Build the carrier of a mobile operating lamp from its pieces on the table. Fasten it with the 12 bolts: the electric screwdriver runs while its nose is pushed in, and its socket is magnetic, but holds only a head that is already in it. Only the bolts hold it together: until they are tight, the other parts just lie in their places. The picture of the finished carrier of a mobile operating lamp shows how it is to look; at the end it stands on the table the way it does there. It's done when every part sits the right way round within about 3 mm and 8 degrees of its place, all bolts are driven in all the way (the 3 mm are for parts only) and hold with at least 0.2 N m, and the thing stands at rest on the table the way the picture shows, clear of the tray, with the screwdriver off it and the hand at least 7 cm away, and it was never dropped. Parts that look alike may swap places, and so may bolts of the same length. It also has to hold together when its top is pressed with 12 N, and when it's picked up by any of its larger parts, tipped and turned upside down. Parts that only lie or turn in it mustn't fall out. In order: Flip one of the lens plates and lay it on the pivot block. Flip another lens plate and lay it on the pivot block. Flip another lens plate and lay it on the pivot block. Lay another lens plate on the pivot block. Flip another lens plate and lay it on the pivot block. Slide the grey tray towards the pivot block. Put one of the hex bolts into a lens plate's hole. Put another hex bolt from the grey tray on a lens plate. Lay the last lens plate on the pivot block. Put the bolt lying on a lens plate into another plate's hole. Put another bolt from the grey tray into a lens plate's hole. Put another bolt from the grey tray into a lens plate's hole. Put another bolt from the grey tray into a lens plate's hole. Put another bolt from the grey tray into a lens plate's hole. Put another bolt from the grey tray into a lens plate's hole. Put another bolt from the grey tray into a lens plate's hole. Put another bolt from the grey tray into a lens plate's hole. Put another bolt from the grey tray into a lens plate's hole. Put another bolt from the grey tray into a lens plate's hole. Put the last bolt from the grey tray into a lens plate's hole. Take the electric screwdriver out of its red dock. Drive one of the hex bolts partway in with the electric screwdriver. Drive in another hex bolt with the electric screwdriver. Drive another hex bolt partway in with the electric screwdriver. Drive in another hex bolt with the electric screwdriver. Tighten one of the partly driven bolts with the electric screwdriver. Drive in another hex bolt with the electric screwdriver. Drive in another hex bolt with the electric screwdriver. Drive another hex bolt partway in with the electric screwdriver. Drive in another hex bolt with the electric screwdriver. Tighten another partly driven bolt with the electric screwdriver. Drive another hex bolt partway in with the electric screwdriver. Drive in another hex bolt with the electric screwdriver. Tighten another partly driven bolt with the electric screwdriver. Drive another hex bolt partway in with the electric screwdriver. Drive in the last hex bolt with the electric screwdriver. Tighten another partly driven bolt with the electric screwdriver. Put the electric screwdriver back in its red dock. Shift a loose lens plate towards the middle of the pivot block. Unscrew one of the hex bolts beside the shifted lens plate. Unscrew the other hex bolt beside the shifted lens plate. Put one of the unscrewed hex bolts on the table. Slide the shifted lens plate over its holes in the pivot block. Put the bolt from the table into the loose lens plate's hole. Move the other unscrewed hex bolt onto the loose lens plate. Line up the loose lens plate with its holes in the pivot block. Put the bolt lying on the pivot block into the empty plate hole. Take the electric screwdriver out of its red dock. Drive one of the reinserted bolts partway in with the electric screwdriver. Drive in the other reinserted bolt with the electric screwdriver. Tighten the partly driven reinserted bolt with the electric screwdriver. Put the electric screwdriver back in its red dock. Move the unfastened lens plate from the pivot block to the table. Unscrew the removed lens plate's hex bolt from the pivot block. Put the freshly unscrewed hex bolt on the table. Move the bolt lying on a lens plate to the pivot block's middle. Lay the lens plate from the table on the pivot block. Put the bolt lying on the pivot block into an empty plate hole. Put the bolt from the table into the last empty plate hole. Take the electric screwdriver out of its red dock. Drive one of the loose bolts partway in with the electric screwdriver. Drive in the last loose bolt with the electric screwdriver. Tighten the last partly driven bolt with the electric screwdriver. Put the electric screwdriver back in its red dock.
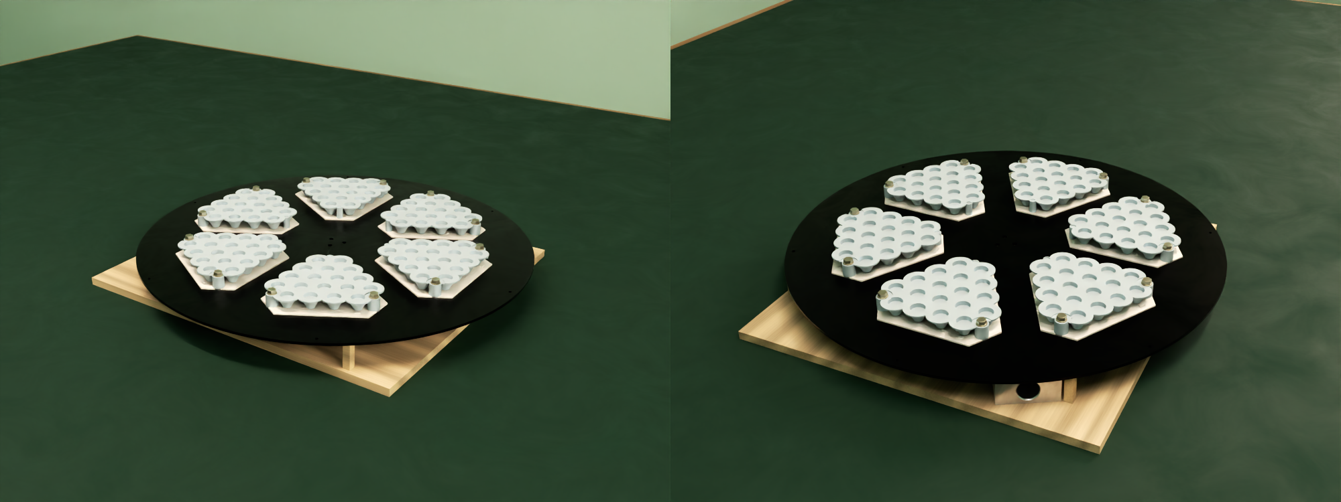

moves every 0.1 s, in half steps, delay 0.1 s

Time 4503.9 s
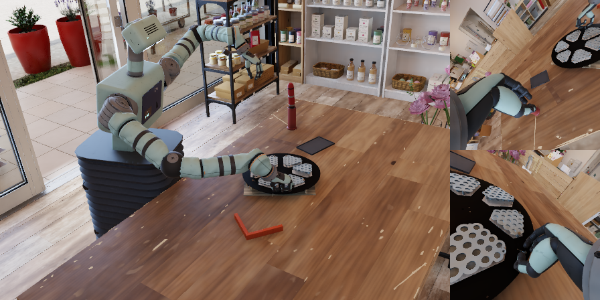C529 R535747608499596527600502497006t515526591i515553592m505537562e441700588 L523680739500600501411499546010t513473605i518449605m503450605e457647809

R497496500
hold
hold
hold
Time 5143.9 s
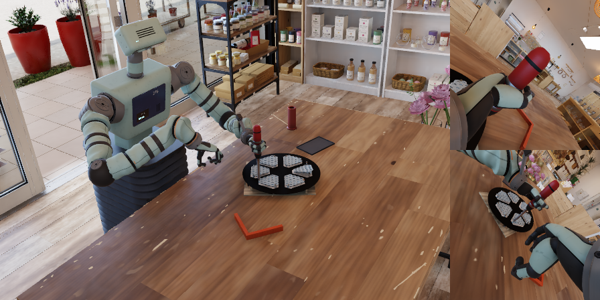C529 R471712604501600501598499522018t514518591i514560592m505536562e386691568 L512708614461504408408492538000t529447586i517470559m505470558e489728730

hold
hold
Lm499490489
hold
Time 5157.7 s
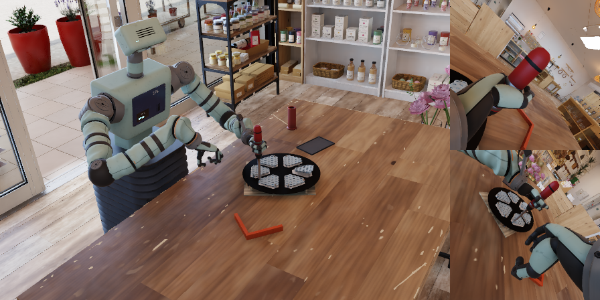C529 R471712604501600501598499522018t514518591i514560592m505536562e386691568 L513708614461504408408492538000t529447586i516470559m504470558e489728730

hold
hold
hold
Li502490487
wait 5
Lm501490489
hold
hold
hold
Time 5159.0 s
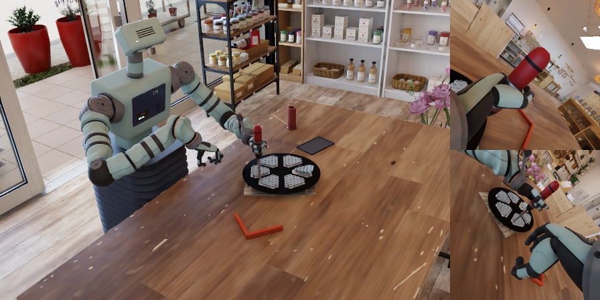C529 R471712604501600501598499522018t514518591i514560592m505536562e386691568 L513708614461504408408492538000t529447586i517470559m505471558e489728730

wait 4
Lm500490489
hold
hold
hold
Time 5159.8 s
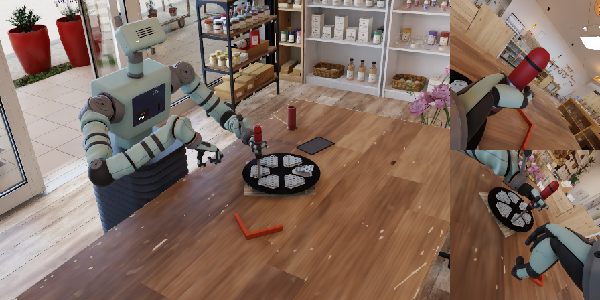C529 R471712604501600501598499522018t514518591i514560592m505536562e386691568 L513708614461504408408492538000t529447586i517470559m505471558e489728730

hold
hold
Lm500490490
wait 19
Lm499490490
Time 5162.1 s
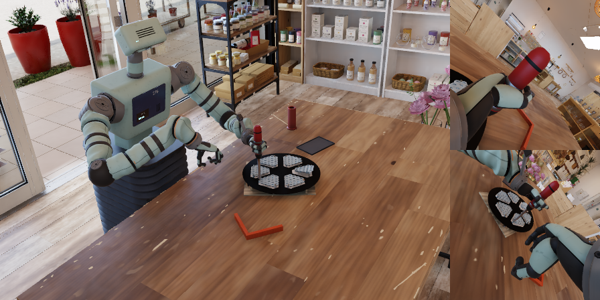C529 R471712604501600501598499522018t514518591i514560592m505536562e386691568 L513708614461504408408492538000t529447586i517470559m505471558e489728730

hold
hold
hold
hold
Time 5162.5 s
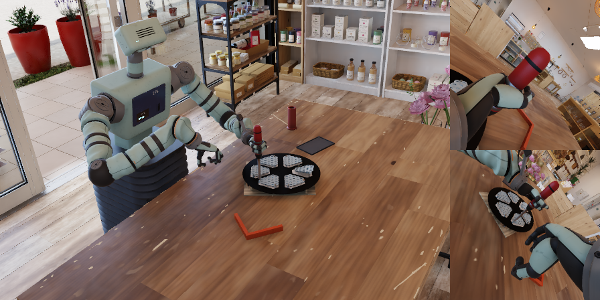C529 R471712604501600501598499522018t514518591i514560592m505536562e386691568 L513708614461504408408491538000t529447586i516470559m504470558e489728730

Lm501490489
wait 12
Lm500490490
hold
hold
hold
hold
hold
hold
hold
hold
hold
hold
L499498501
L499500501
L499504501499500501500
L499506501
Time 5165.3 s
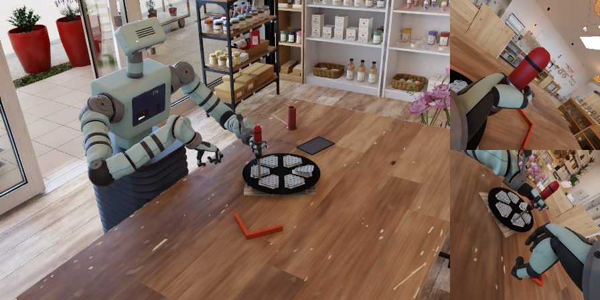C529 R471712604501600501598499522018t514518591i514560592m505536562e386691568 L513709614461503408408492538000t529447586i517470559m504470558e489728730

L499508501
L499510501
L499510501m501490490
hold
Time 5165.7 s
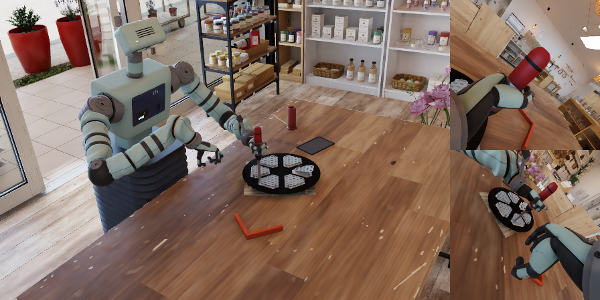C529 R471712604501600501598499522018t514518591i514560592m505536562e386691568 L513710614461504408408492538000t529447586i517470559m505471558e489728731

L500504500
L500504500497500503500
hold
L499506501
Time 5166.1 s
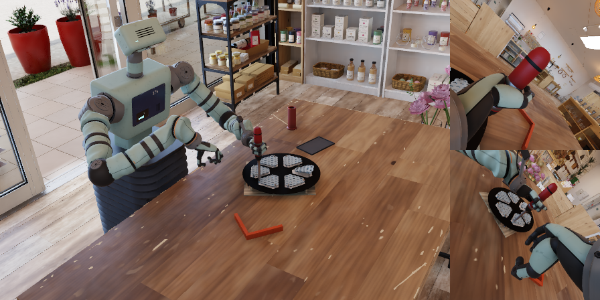C529 R471712604501600501598499522018t514518591i514560592m505536562e386691568 L513710614461504408408492538000t529447586i517470559m505470558e489728730

hold
Lm500490489
hold
hold
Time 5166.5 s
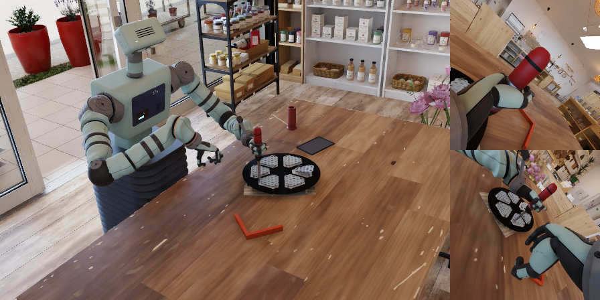C529 R471712604501600501598499522018t514518591i514560592m505536562e386691568 L513710614461504408408492538000t529447586i517470559m505471558e489728730

hold
L500504503
Lm499490490
hold
